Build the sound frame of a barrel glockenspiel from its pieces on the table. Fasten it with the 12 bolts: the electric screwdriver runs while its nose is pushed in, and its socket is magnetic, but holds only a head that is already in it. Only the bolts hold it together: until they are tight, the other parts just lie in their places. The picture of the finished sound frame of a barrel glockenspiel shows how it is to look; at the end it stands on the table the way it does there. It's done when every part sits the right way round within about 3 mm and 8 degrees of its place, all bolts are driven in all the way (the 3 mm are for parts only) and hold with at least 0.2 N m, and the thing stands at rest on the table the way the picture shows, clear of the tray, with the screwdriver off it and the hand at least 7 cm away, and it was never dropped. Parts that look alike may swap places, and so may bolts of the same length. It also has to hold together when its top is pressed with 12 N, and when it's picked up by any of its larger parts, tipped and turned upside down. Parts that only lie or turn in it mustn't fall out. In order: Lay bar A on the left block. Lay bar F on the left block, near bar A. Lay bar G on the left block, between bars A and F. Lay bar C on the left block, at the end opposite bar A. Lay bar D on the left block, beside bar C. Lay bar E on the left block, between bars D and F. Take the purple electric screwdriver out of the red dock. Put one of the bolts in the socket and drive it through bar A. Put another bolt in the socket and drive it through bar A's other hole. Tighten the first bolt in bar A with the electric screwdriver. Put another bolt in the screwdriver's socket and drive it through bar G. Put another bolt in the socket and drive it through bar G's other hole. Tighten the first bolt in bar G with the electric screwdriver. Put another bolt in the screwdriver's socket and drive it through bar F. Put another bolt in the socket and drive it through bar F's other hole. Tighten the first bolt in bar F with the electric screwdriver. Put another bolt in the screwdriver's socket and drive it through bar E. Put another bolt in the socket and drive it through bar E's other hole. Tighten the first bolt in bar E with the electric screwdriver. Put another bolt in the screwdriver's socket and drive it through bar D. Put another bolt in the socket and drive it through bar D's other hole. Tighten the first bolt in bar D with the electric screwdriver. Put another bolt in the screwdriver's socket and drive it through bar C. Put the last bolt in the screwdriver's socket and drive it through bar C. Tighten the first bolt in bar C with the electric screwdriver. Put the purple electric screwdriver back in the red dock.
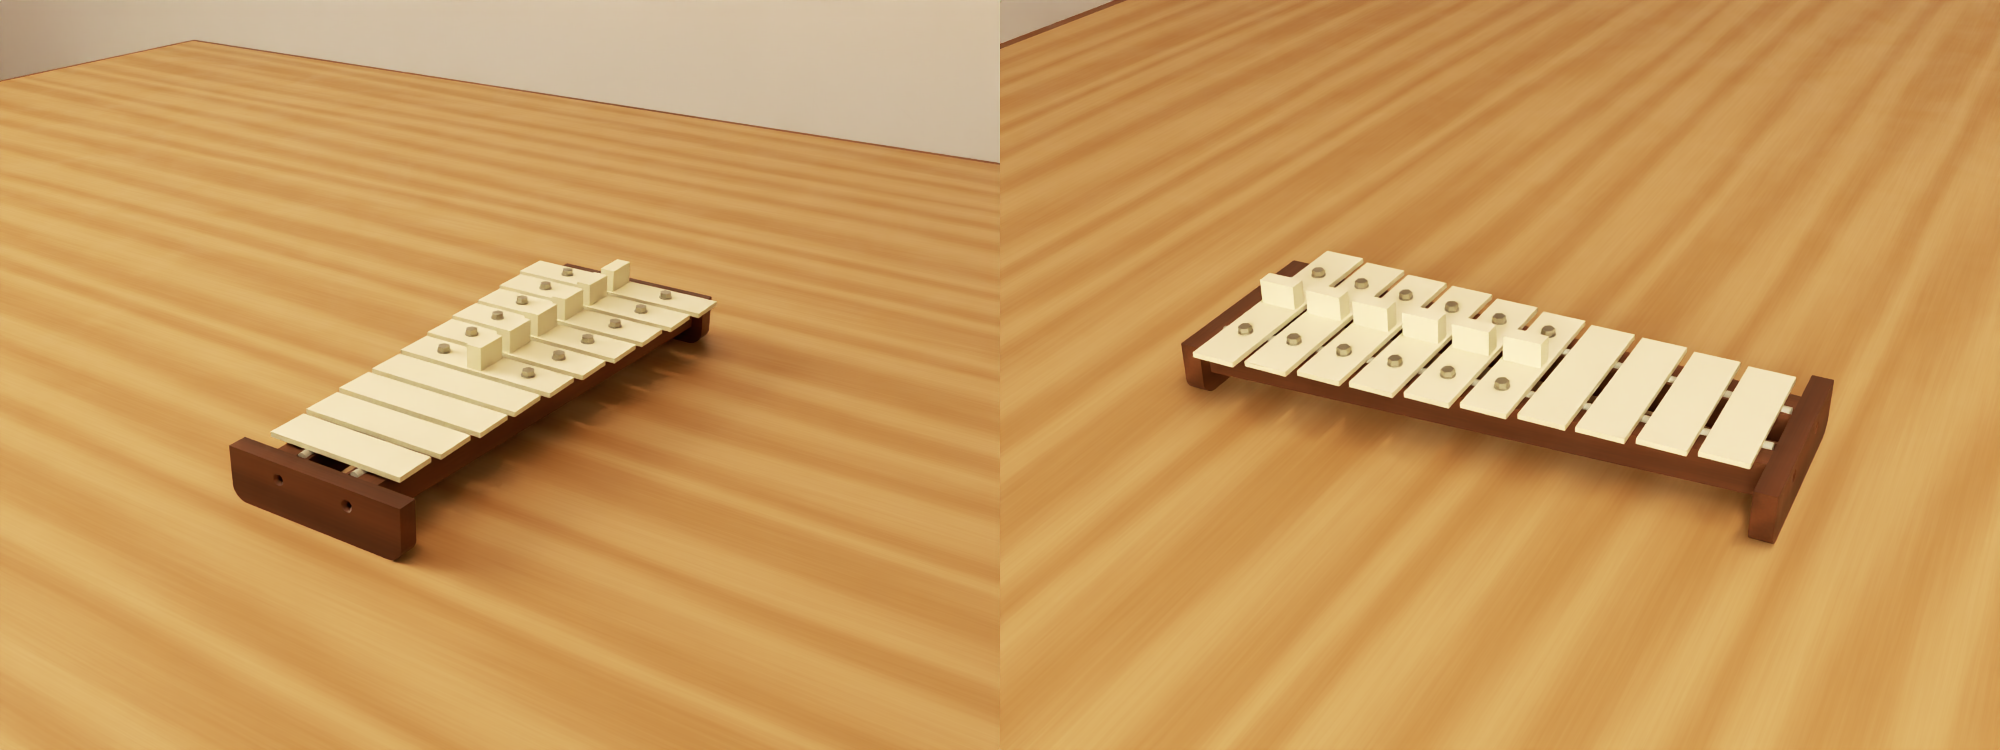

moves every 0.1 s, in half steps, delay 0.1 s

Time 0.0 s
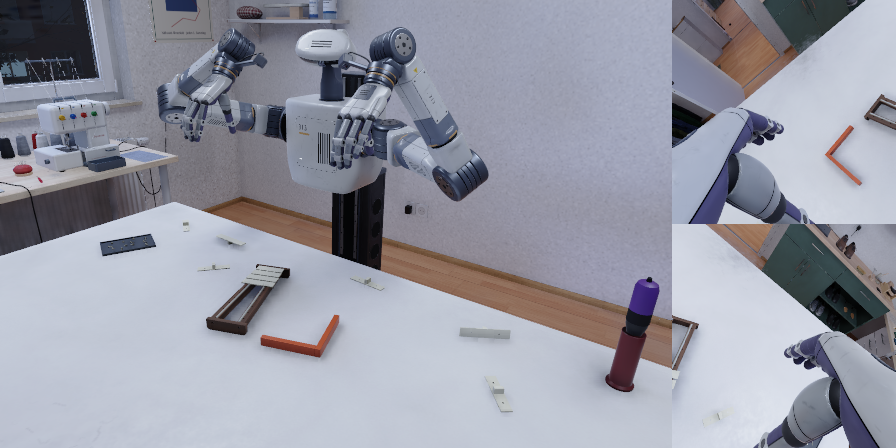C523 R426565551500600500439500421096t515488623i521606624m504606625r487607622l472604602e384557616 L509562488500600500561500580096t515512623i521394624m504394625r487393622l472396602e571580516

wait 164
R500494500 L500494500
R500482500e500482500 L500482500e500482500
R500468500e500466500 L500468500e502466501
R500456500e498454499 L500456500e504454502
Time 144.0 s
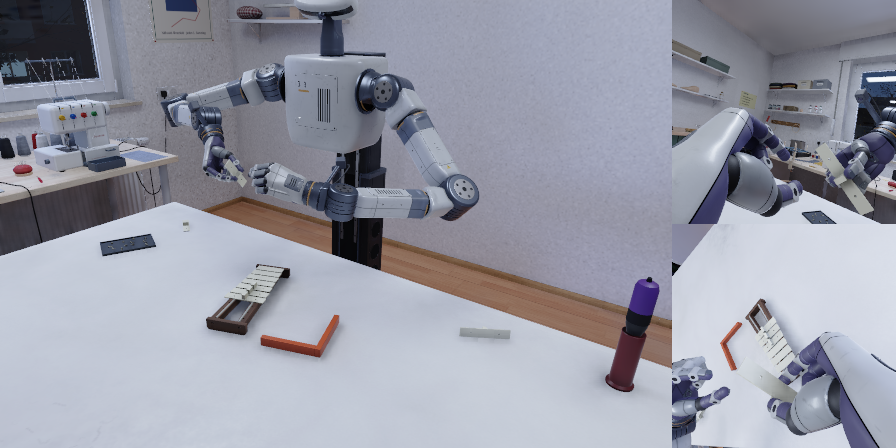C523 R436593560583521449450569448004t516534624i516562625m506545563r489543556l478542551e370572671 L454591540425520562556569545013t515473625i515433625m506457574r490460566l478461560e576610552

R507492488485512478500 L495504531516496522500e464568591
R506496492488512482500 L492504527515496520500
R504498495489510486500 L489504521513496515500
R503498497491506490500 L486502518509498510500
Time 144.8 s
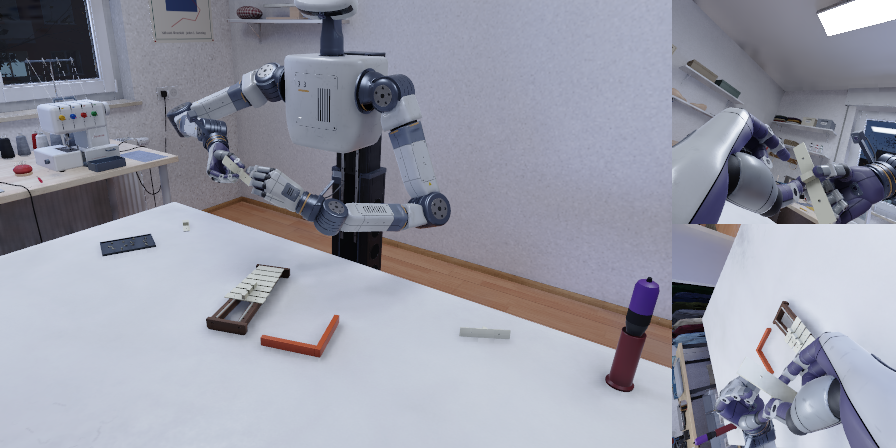C523 R438591558579500439457571444004t516534624i516562625m506545563r489543556l478542551e374579674 L450591548421500561543571556013t515473625i515433625m506457574r490460566l478461560e567623571

hold
hold
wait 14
Rt502510497
L497500501
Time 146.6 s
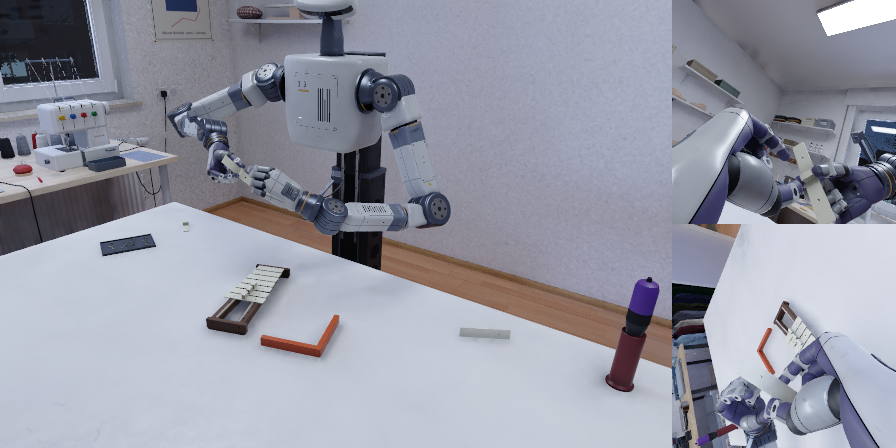C523 R438591558579500439457571444004t516534624i516562625m506545563r489543556l478542551e374579675 L450591548421500561543571556013t515473625i515433625m506457574r490460566l478461560e567623571

L494498504497502497500
L488496508494502493500
L481496513491502490500
L477496518492504488500
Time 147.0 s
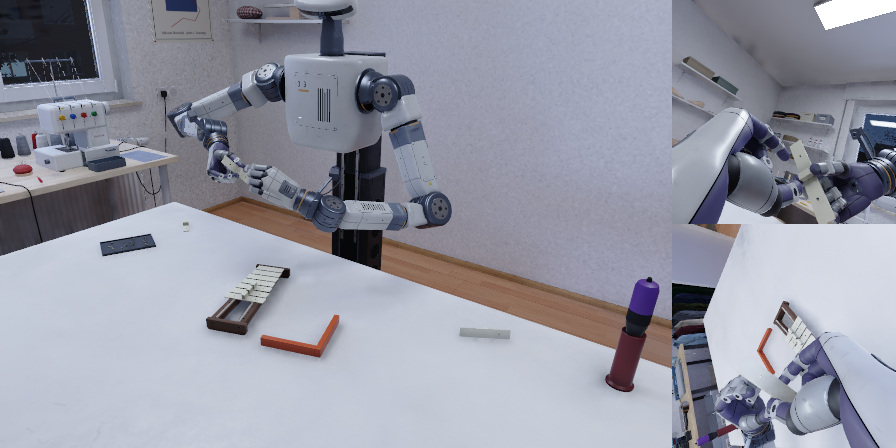C523 R438591558579500439457571444005t516534624i516562625m506545563r489543556l478542551e374579675 L447591550422505562547571553013t515473625i515433625m506457574r490460566l478461560e567622567

L474496519493502490500
L475498517496500494500
Rt501510497 L480500515
L486500511498500499500
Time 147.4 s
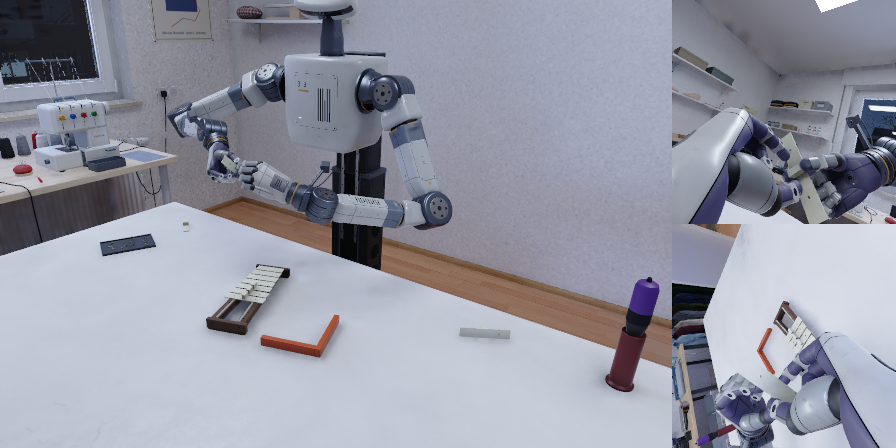C523 R438591558579500439457571444005t516534624i516562625m506545563r489543556l478542551e374579675 L442591554423511562551570550013t515473625i515433625m506457574r490460566l478461560e565620562

L492500509
L494500504
L497502503
hold
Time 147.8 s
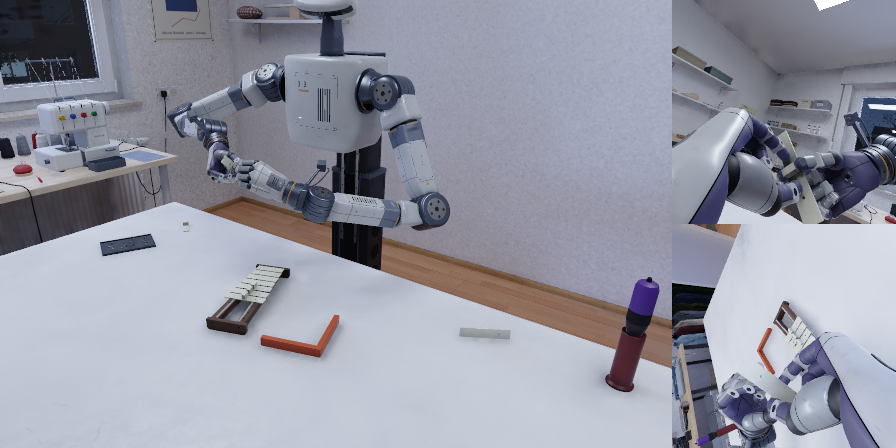C523 R438591558579500439457571444004t516534624i516562625m506545563r489543556l478542551e374579675 L441591555423512562551570550013t515473625i515433625m506457574r490460566l478461560e564621562

hold
Lt501494500i500504500
hold
Lt500494500i500504500
Lt500495500i500505500
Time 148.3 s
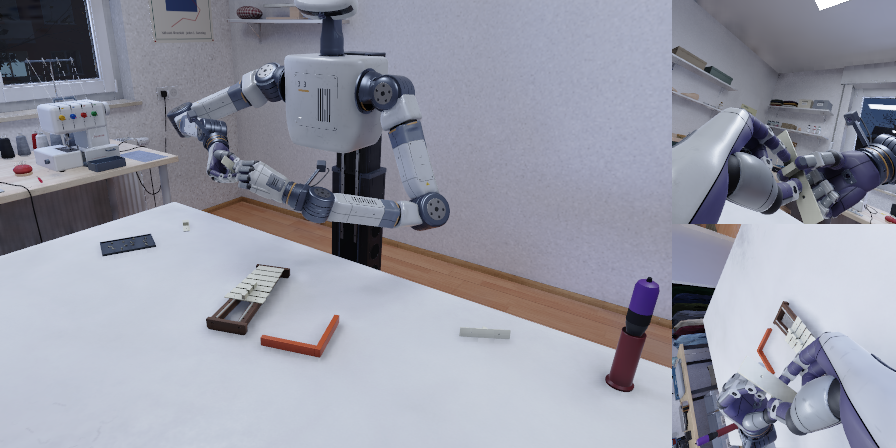C523 R438591558579500439457571444004t516534624i516562625m506545563r489543556l478542551e374579675 L441591555423512562551570550007t515469625i516436625m506457574r490460566l478461560e564621562

Lt500495500i500505500
Lt500495500i500505500
Lt500495500i501505500
Lt500495500i501505500
